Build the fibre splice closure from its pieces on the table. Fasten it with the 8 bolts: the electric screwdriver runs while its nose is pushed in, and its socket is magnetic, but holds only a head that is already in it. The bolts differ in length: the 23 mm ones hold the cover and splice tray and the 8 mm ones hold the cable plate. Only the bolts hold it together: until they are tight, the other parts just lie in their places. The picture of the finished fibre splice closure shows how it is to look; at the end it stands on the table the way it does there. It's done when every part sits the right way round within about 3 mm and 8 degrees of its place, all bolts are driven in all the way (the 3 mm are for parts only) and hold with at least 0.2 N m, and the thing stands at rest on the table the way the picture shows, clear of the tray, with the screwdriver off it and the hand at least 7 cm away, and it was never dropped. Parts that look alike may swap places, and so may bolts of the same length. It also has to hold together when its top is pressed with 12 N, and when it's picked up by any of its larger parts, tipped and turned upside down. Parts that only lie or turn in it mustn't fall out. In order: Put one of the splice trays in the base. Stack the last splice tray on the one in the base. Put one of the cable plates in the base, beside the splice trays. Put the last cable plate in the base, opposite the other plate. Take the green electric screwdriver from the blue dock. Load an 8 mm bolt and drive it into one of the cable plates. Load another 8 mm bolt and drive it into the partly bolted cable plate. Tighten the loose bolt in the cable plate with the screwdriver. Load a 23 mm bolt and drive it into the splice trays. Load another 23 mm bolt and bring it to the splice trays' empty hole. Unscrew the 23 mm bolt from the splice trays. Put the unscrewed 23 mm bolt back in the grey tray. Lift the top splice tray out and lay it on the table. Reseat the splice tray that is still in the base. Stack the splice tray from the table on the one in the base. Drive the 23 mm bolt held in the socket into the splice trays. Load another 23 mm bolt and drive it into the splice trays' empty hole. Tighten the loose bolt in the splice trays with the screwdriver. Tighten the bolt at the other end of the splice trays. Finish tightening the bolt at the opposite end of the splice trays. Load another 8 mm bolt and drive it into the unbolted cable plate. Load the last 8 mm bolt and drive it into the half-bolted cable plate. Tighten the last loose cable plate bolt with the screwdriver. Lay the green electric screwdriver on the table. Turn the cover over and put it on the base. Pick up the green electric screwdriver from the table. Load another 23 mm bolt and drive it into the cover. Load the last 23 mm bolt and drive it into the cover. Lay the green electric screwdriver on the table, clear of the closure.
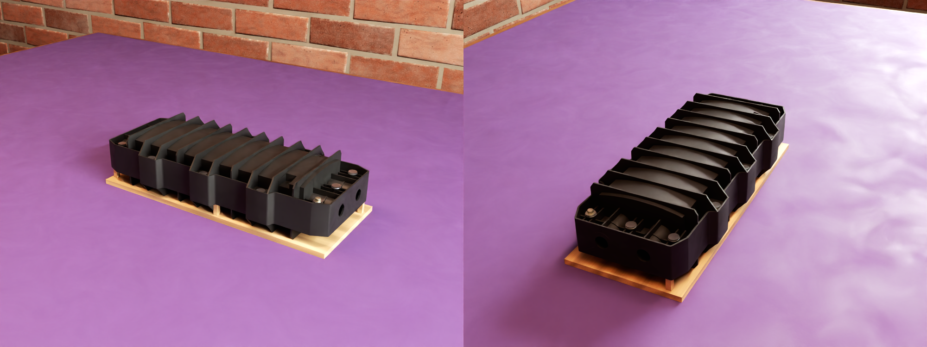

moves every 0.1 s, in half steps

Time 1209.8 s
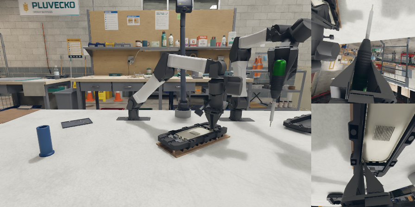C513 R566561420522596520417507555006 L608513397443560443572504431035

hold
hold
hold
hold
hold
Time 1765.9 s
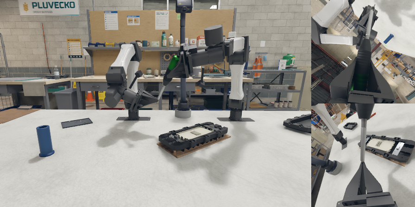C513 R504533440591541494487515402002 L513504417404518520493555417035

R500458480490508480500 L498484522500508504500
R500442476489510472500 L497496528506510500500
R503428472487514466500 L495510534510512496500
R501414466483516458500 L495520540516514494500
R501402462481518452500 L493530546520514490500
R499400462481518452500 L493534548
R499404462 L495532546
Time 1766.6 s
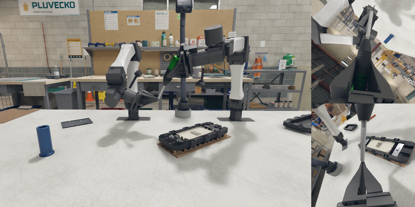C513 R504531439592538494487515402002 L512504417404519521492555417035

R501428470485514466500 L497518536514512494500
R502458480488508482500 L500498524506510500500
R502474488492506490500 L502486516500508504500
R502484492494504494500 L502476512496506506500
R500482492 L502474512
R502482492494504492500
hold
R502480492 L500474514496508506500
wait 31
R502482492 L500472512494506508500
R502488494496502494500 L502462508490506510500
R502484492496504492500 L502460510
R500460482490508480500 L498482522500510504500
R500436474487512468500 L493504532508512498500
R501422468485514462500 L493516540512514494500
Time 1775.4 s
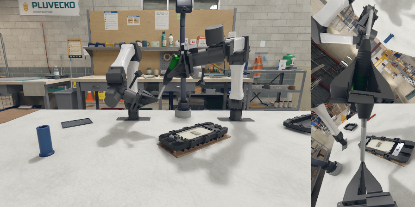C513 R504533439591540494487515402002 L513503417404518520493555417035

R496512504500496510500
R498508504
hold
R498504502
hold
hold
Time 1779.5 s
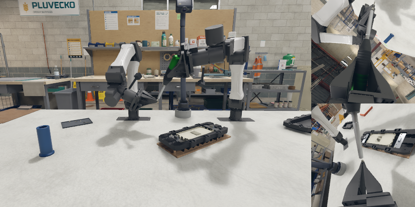C513 R504534440590544497482530406002 L513503417404518520493555417035

hold
R506476496502502498500
hold
hold
hold
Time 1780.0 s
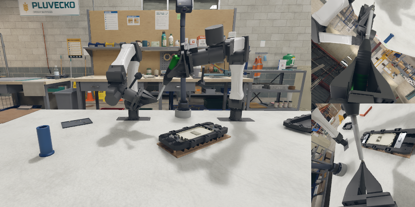C513 R504533440590544497481531407002 L513503417404518520493555417035

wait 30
L502450510488506514500
L502450506484506514500
L504450504480506514500
L504450506482506514500
L502448508486504514500
hold
hold
hold
hold
hold
hold
hold
hold
hold
hold
hold
hold
hold
hold
hold
hold
hold
hold
hold
hold
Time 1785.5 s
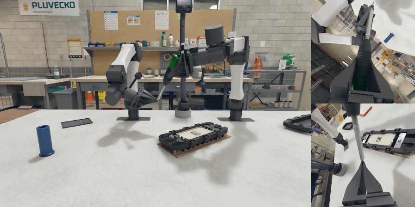C513 R504533440590544497481531407002 L513503416404518520492554416035

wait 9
R502484498
R500494496502502500500
R498502494506504500500
hold
R498500496506504500500
hold
hold
hold
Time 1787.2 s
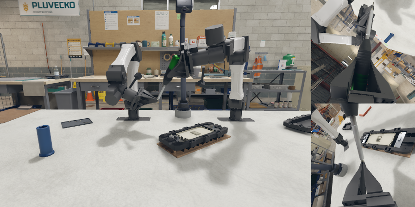C513 R504533439590544497480533408002 L513503416404518520492554416035

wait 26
R500498496500502498500
R500492494498502496500
R500488494498502494500 L502448508486504514500
R502486492496502492500
R502482492496504490500 L502452508488506512500
R502476488494504488500 L502460512492506510500
R500468486492506484500 L500470516494508508500
R500462482490508480500 L498480522498508504500
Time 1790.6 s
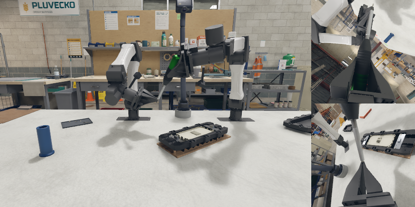C513 R504532439591542495480533408002 L513503417404518521492554416035

R502448478488510474500 L495494528504510502500
R503430470485512466500 L495508534510512498500
R501414464481516458500 L495522542514514494500
R501400460479518452500 L493532548520516490500
R499396456477520450500 L493540552522516488500
R499396456
R499412462479516458500 L495530546518514490500
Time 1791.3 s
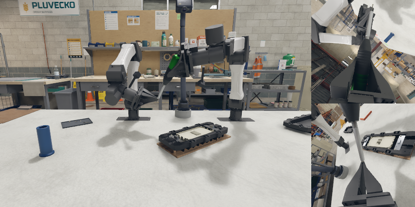C513 R504530439592539495481533408002 L513503417404518521492554416035

R500446474484510474500 L497512532510512496500
R500472486490506488497 L500494522504508502500
R500484490492502494500 L502482516500506504500
R500488492494502496500 L500476516496506506500
R500486492 L500476516
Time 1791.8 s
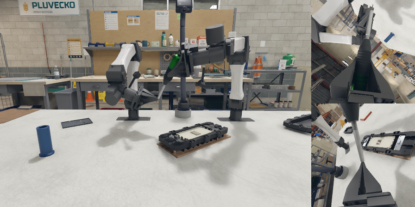C513 R504531438592540494480533408000 L513503417404517521492554416035

hold
R500486492494502494506
hold
hold
hold
R500484492494502494506
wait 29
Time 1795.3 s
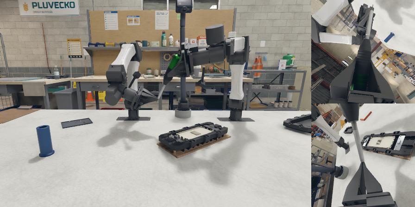C513 R504531438592540494480533408002 L513503416404517521492554416035

R502484492494502494515
R502484492494502494508
hold
R500488492494502496497
hold
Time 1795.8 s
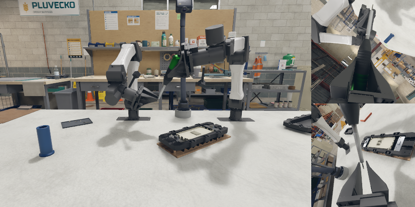C513 R504530438592539494480533408017 L513503417404518521492555417035

hold
R500490494494502496496
hold
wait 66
R498492496494500498500 L500470514
R496496502494496502500 L500460510490506510500
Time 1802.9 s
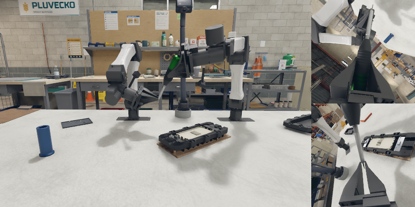C513 R504530438592539494480533408010 L513503417404518521492555417035

R490502510494492504497 L502452506488504514500
R482504518488488506508 L502448506
R472506523482484506506 L502448506486504514500
R466510519468478509500 L500452506484504514500
R462514507454470513500 L502460504482504510500
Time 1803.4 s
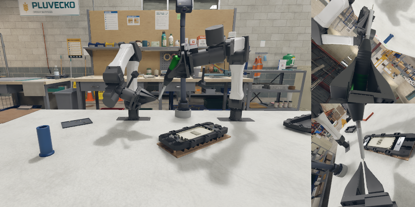C513 R502531439592539494482529406006 L513504417404518521493555417035

R466526485436456521500 L500482494474504504500
R473540463421444529500 L500508484464502493500
R485548444413434534500 L510532478448506481500
R495556430407426538503 L521544472432510473500
R506562416405420540503 L533550473419520467500
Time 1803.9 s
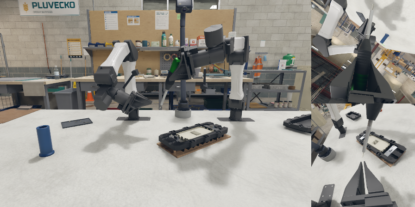C513 R497536433586550502508490401008 L515508415406528518495542409035

R512566404405418538497 L542552477415530462500
R516572394405418536500 L540538481419534467500
R524576390405418534500 L530520483426534477500
R534578385407420532506 L518494488438526491500
R544578381407420530500 L506470494450518505500
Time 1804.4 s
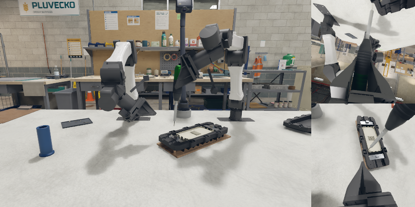C513 R503545416573568508554451432002 L521517411416552515487506401035

R554576379412424526500 L496462496464510513500
R560574381418430525500 L492462502474506516500
R560568397432442519500 L494458506480504516500
R554566417448456515500 L492446506480504518500
R535566451470470509500 L490434502
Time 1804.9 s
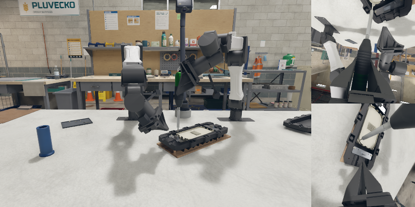C513 R515555398562578503578439482002 L523523412418556515484503401035

R516566480486484508500
R502558496496492506500
R498548500
R496546504502496504500
R498544504
